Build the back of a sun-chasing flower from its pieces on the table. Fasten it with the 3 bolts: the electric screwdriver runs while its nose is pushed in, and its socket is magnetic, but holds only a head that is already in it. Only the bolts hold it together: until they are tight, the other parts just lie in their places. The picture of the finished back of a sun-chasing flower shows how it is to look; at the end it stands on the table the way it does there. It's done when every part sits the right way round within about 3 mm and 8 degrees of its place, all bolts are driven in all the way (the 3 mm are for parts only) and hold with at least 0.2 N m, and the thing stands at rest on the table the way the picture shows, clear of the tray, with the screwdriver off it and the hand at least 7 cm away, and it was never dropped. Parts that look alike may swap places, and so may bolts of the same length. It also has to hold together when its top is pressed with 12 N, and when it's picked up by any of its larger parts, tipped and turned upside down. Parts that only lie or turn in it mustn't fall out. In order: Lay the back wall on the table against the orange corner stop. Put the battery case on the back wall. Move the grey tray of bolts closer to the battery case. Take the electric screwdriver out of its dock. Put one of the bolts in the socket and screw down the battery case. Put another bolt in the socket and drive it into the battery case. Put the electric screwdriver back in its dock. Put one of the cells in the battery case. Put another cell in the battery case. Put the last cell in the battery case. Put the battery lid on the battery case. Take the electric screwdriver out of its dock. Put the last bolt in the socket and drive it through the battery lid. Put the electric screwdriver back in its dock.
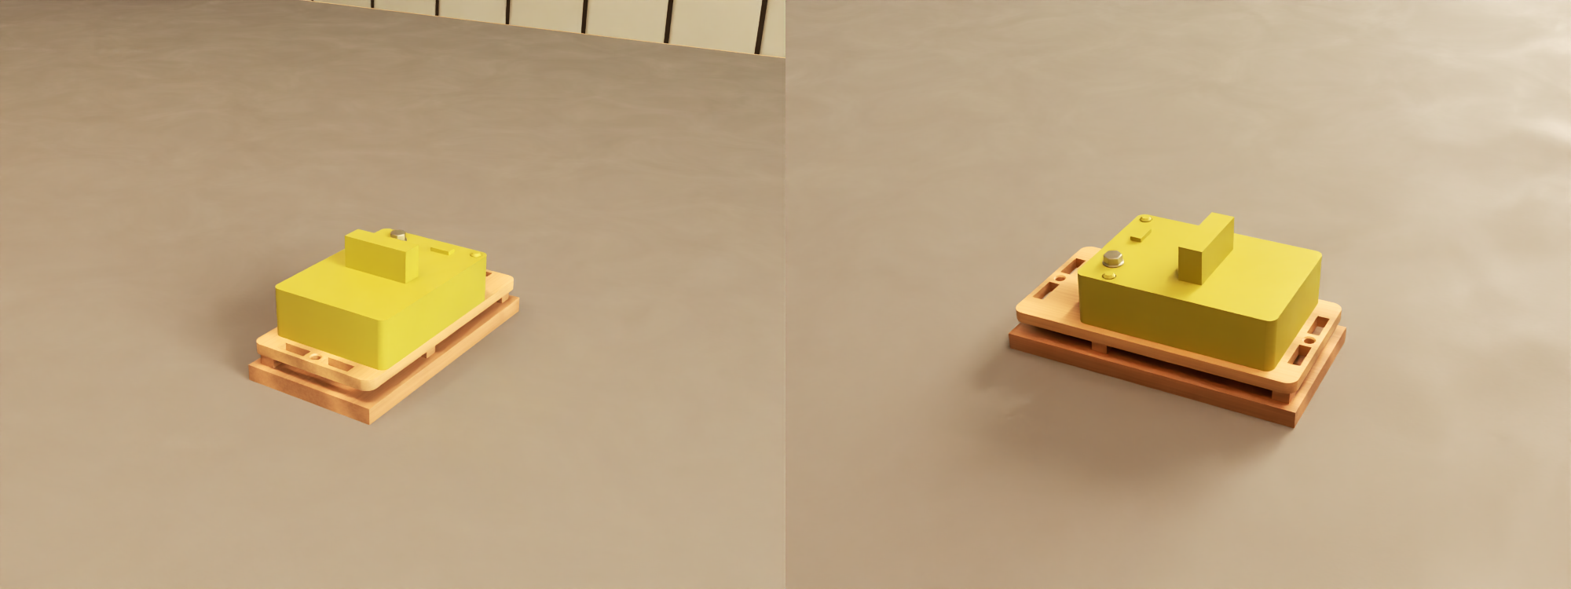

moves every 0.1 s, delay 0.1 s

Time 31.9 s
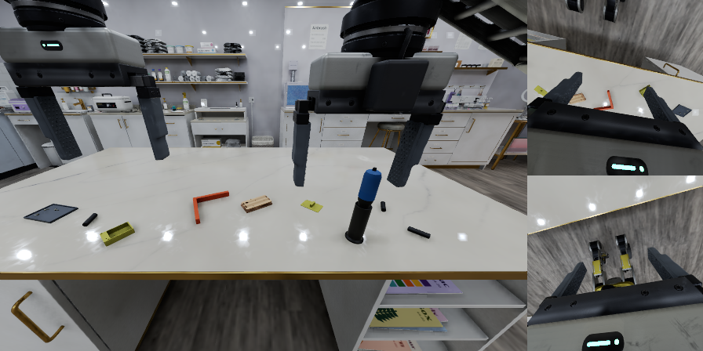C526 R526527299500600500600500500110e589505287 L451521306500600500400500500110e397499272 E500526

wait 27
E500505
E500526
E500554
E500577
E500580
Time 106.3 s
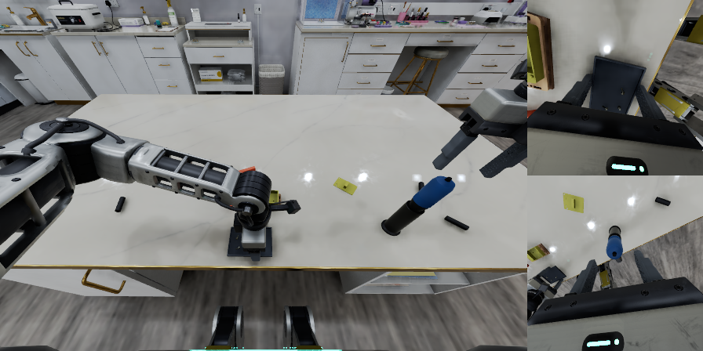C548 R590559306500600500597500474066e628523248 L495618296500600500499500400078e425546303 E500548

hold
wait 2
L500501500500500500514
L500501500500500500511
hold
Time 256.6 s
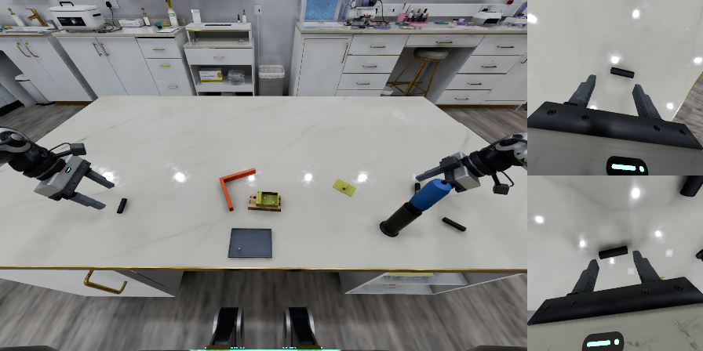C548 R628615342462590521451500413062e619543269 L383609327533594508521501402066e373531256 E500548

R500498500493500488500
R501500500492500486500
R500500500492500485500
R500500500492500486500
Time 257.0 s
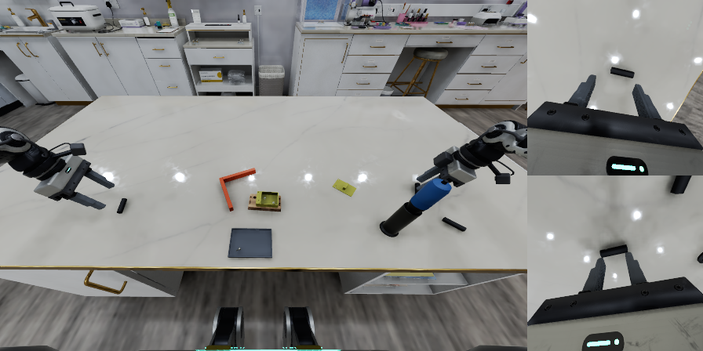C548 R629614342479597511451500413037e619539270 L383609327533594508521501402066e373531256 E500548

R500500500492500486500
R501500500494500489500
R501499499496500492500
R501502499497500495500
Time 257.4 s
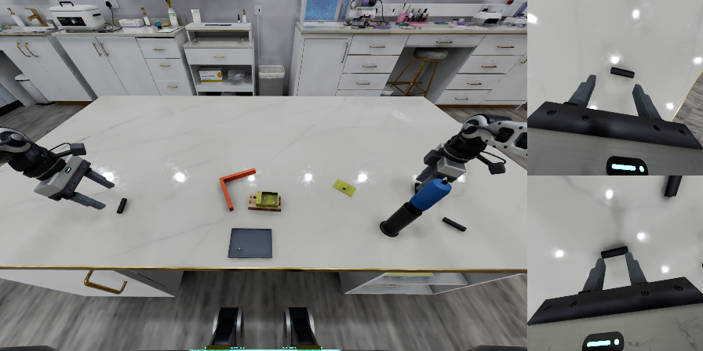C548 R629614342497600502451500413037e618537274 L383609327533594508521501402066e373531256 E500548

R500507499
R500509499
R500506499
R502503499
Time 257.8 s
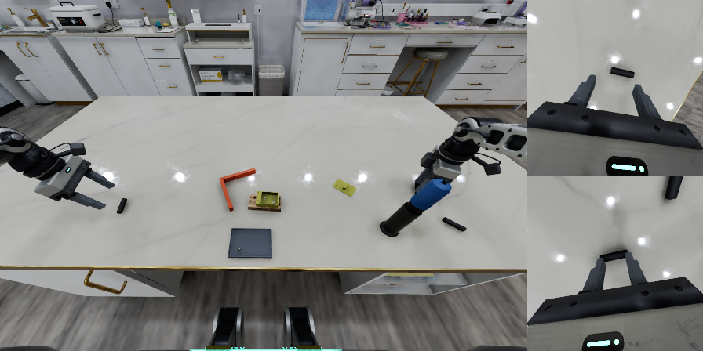C548 R629617342501600500451500413037e617537275 L383609327533594508521501402066e373531256 E500548

R506501497
R509501495
R510501495
R507501497
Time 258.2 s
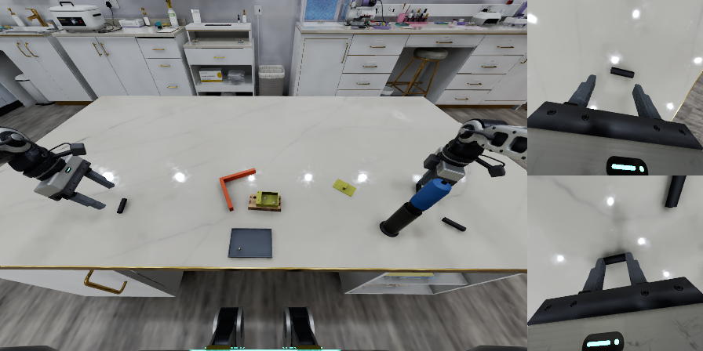C548 R631617340500600500451500413037e617538274 L383609327533594508521501402066e373531256 E500548

hold
hold
hold
hold
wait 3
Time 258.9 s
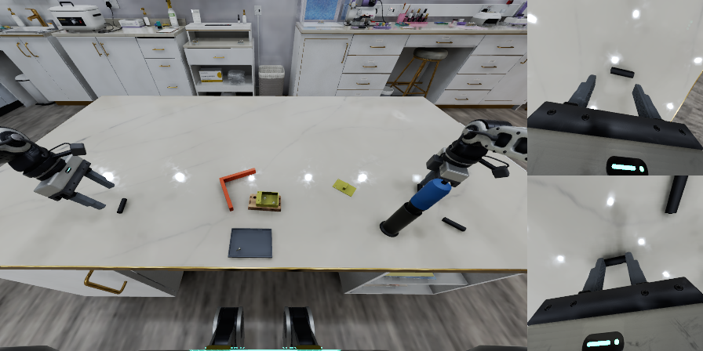C548 R633617340500600500451500413036e617538274 L383609327533594508521501402066e373531256 E500548

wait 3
R501501500
R502501499
R503501498
hold
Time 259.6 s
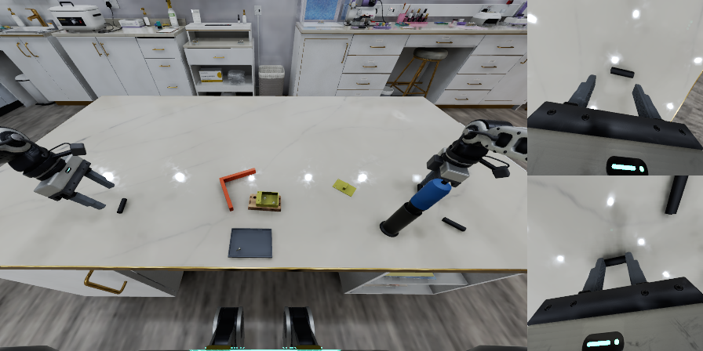C548 R633617339500600500451500413036e618538274 L383609327533594508521501402066e373531256 E500548

hold
R500500500
R500499500
R500497500
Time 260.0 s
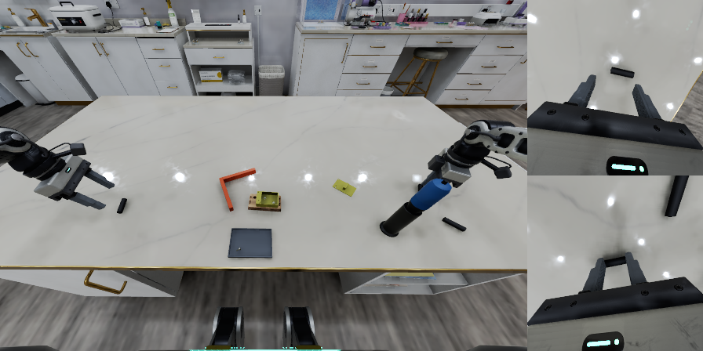C548 R634617339500600500451500413036e618538273 L383609327533594508521501402066e373531256 E500548

R500495500
R500494501
R501493501
hold
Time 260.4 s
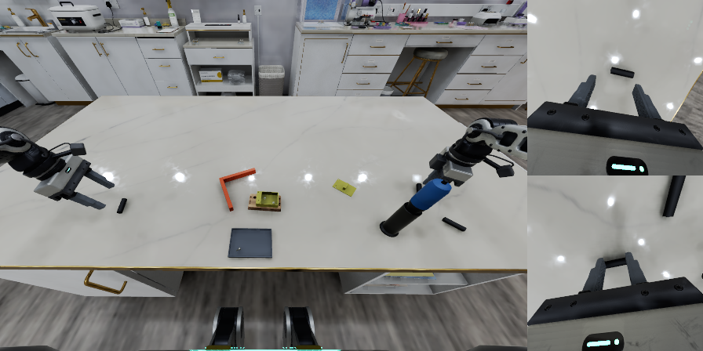C548 R633615339501600500451500413037e618537273 L383609327533594508521501402066e373531256 E500548

hold
hold
hold
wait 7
R498500501
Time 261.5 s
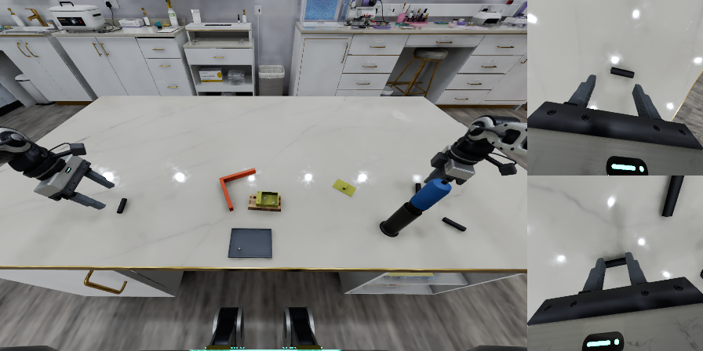C548 R634614339501600500451500413037e618537273 L383609327533594508521501402066e373531256 E500548

R494500504
R490500506
R488500506
R490502505
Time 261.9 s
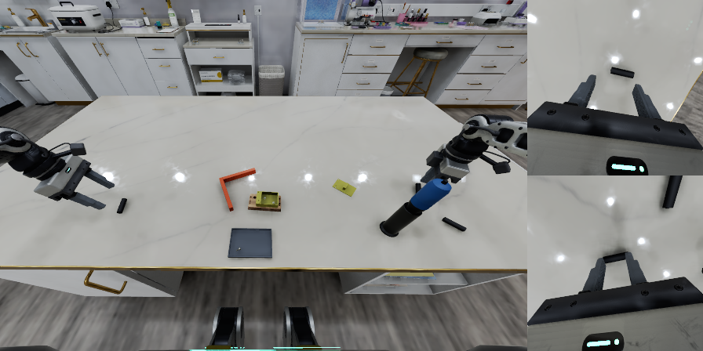C548 R631614341501600500451500413037e618537274 L383609327533594508521501402066e373531256 E500548

R495507503
R498509501
R499506500
R499503500
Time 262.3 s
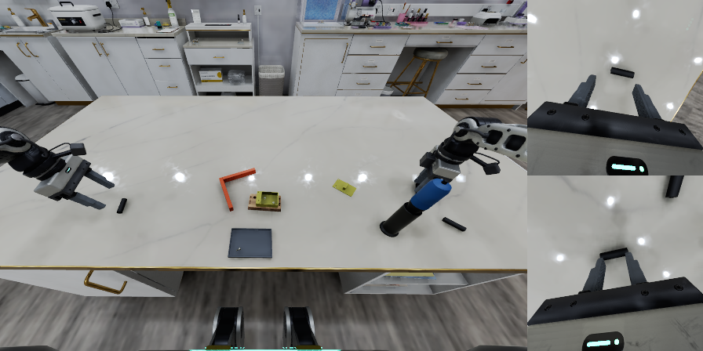C548 R628617342501600500451500413037e616538275 L383609327533594508521501402066e373531256 E500548

R498501501
R495501503e498497504
R492502504
R490502505
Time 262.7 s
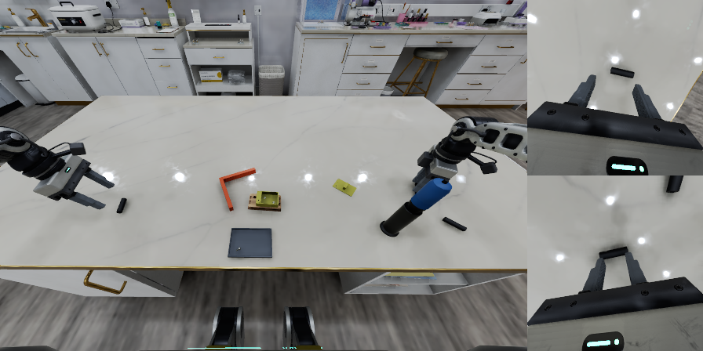C548 R627616343501600500451500413037e616537276 L383609327533594508521501402066e373530256 E500548

R490502506
R491500506
R493499504
R495499503
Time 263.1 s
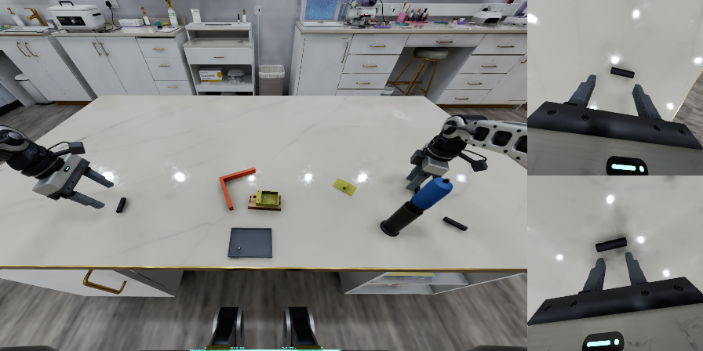C548 R623616345501600500451500413037e614536278 L383608327533594508521501402066e373530256 E500548

hold
hold
R500498500
R500497500
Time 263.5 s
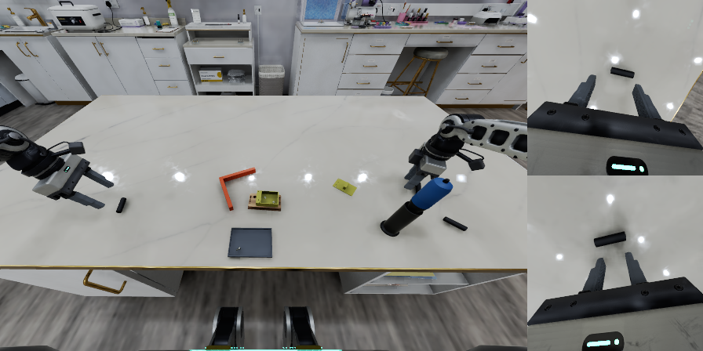C548 R622616346501600500451500413037e614536279 L383608327533594508521501402066e373530256 E500548

R501497499
R501496499
R501494500
R500494500
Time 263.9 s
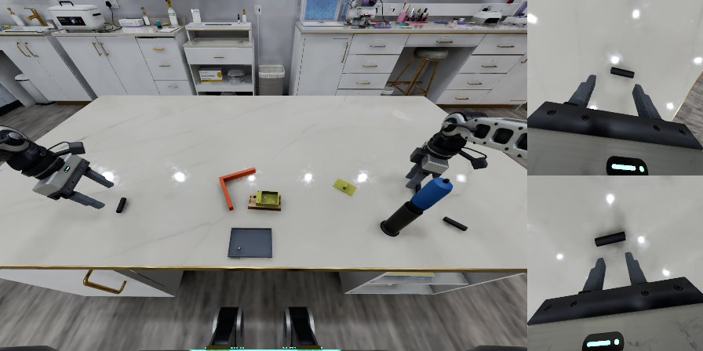C548 R622615346501600500451500413037e614536278 L383608327533594508521501402066e373530256 E500548

hold
R500499500
hold
hold
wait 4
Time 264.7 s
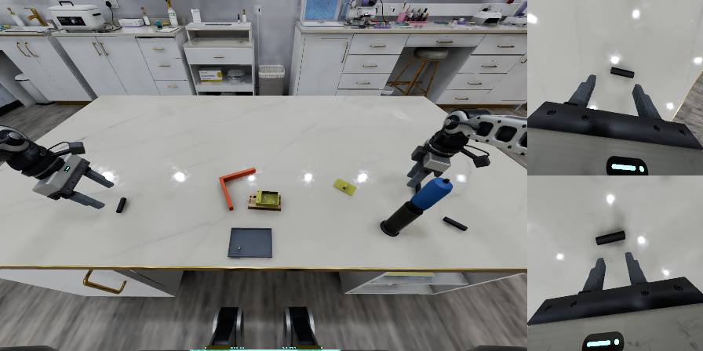C548 R622613346501600500451500413037e615535278 L383608327533594508521501402066e373530256 E500548

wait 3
R501500499
R504500498
R508499496
R512499493
R512499492
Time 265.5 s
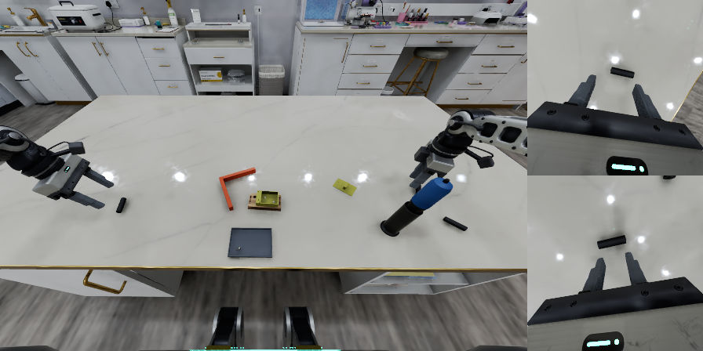C548 R625613344501600500451500413037e615535277 L383608327533594508521501402066e373530256 E500548

R509500494
R505502497
R502506499
R501508500
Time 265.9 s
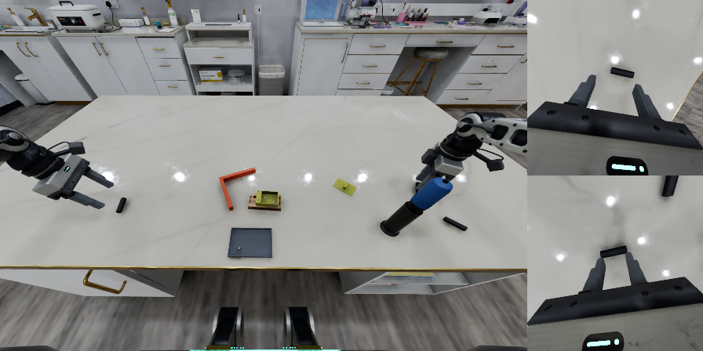C548 R628614342500600500451500413037e617535275 L383608327533594508521501402066e373530256 E500548

R500507500
R499505501
R496502503
R492501505
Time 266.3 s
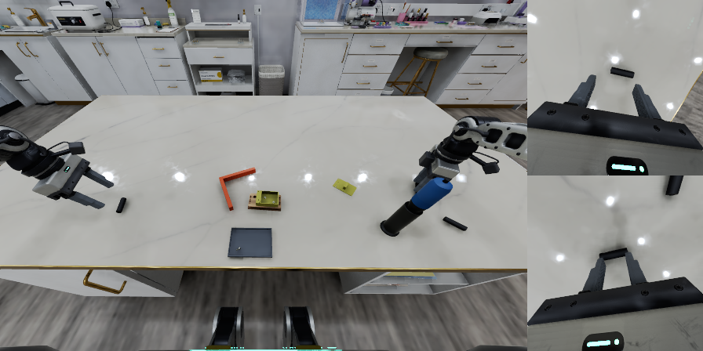C548 R628616342500600500451500413036e616536276 L383608327533594508521501402066e373531256 E500548

R489501507
R489501507
R491500505
R494499503
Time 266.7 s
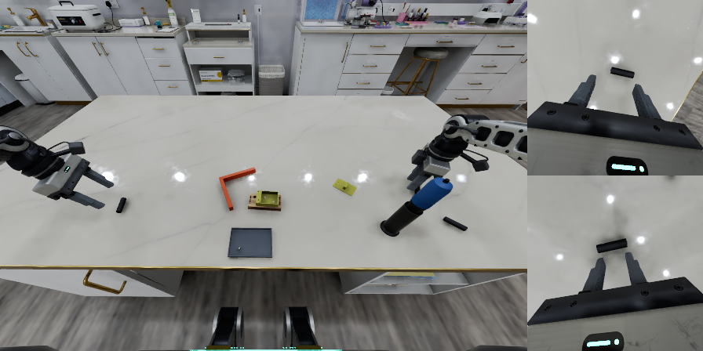C548 R624616345501600500451500413037e615537278 L383608327533594508521501402066e373530256 E500548

hold
hold
R500499500
R500498500
R500497500
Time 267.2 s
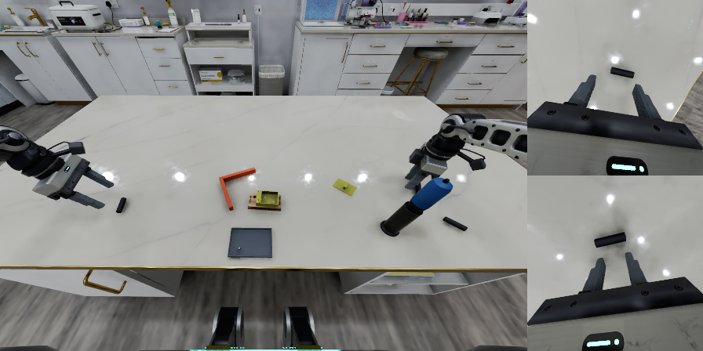C548 R622616346501600500451500413037e614536278 L383608327533594508521501402066e373530256 E500548

R501495500
R501493500
R501494499501500501500
R502498498502500504500
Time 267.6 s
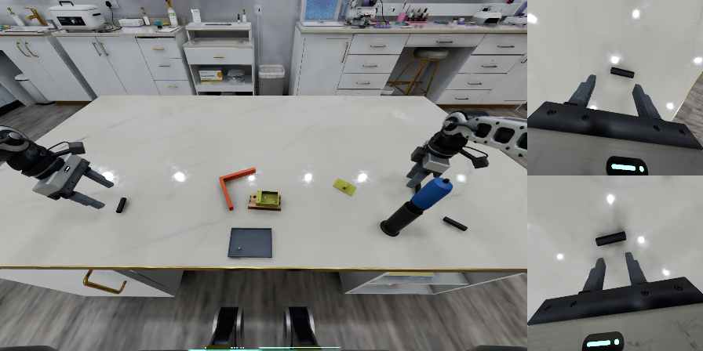C548 R623614346501600500451500413037e615536278 L383608327533594508521501402066e373530256 E500548

R504501497504500507500
R507502496506500511500
R509503495507500514525
R509502496508500515500
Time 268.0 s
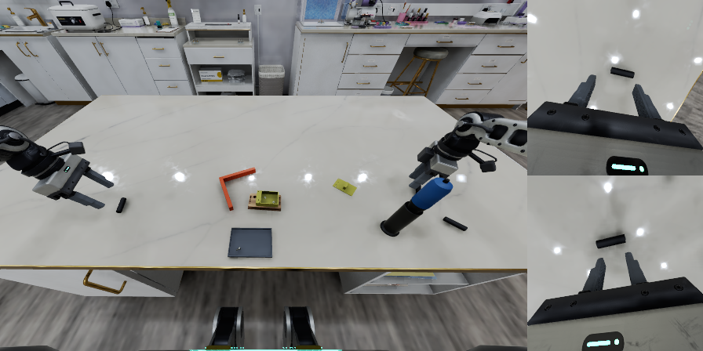C548 R624614344491599505451500413037e617536274 L383608327533594508521501402066e373530256 E500548

R508502496508500515500
R509501495509500515500
R508502496508500513500
R504504497506500509500
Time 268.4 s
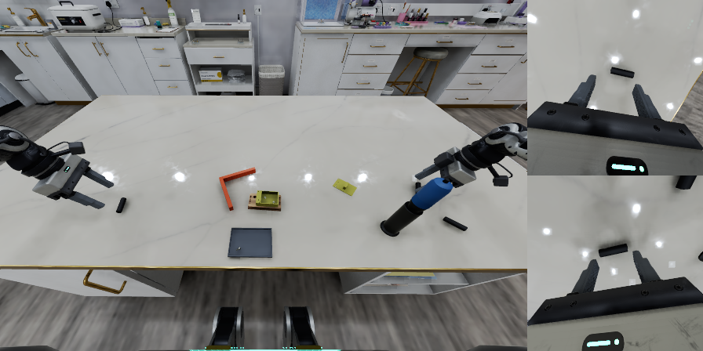C548 R628615342469593517451500413062e620540270 L383608327533594508521501402066e373530256 E500548

R500507500503500506500
R499508501
R497506501
hold
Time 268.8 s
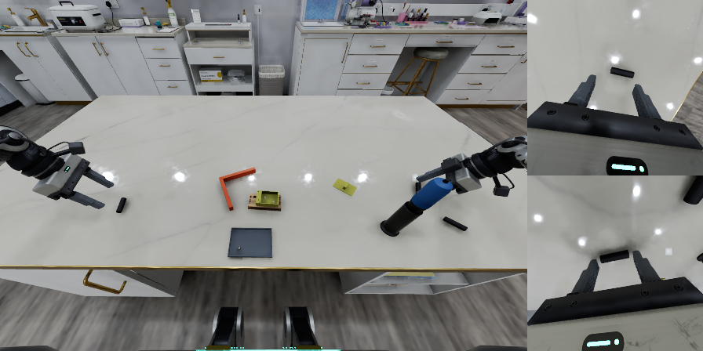C548 R629617342460589522451500413062e619544270 L383608327533594508521501402066e373530256 E500548

hold
hold
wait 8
R500499500
R500495500
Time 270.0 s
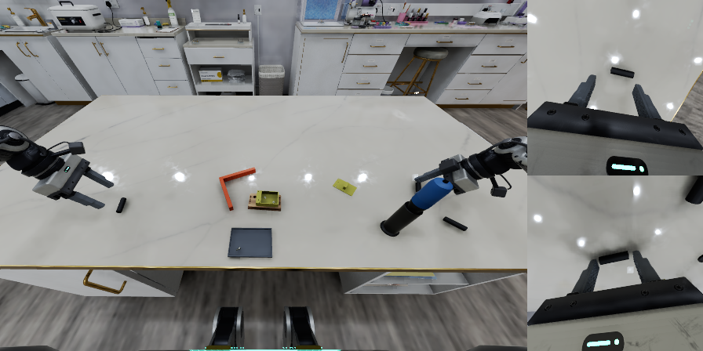C548 R628618342460589522451500413062e619544270 L383608327533594508521501402066e373530256 E500548

R500491501500500499500
R499490500498500496500
R499492500496500492475
R499495500494500489500
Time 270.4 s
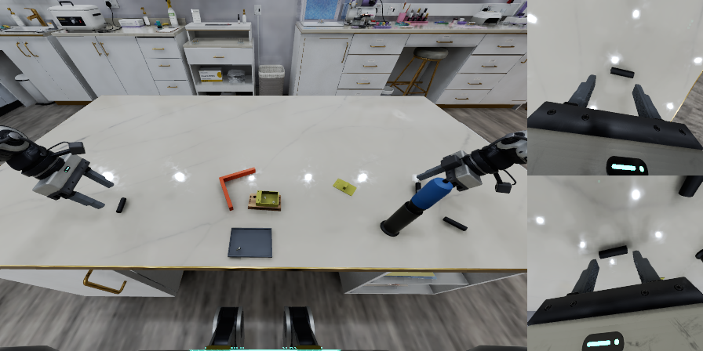C548 R628614342464591520451500413062e620542269 L383608327533594508521501402066e373530256 E500548

R500498500492500487500
R500500501492500486500
R500500501492500486500e495490511
R501500501492500486500
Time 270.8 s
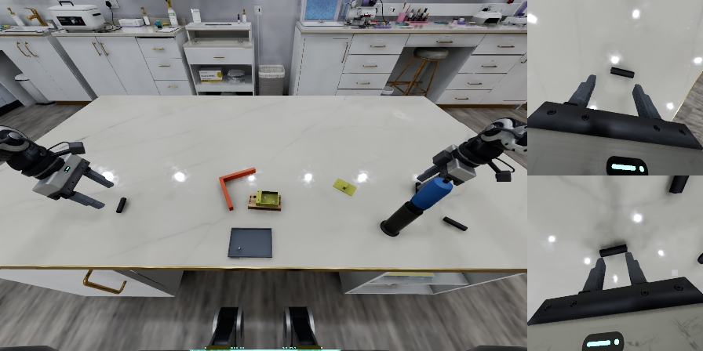C548 R628613342482598510451500413037e620538270 L383608327533594508521501402066e373530256 E500548

R500500501493500487500
R500500500494500490500
R500501500496500494500
R500505500498500497500
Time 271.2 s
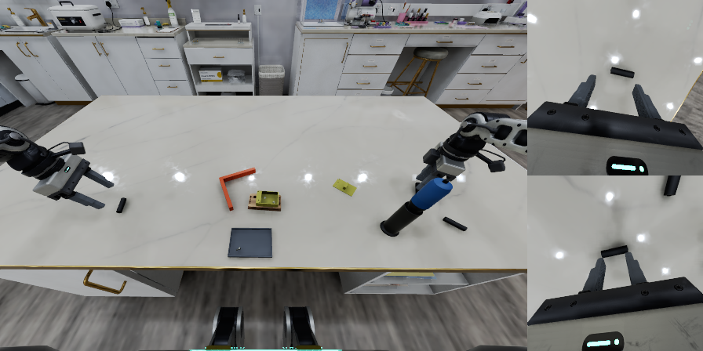C548 R628613342499600501451500413037e617535275 L383609327533594508521501402066e373531256 E500548

R500508500
R500507500
R501504499
R502502498
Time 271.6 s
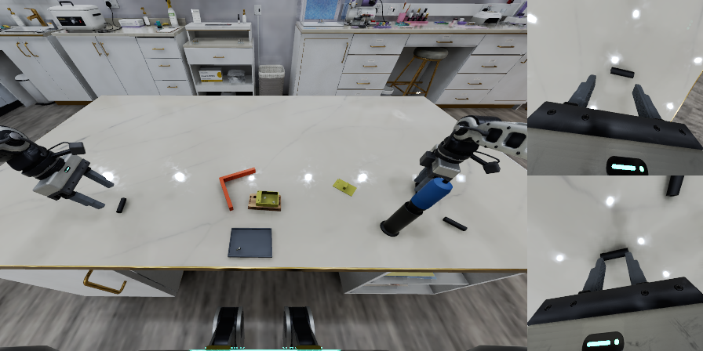C548 R628616342500600499451500413037e616536276 L383609327533594508521501402066e373531256 E500548

R505501497
R508501495
R510501494
R510501494
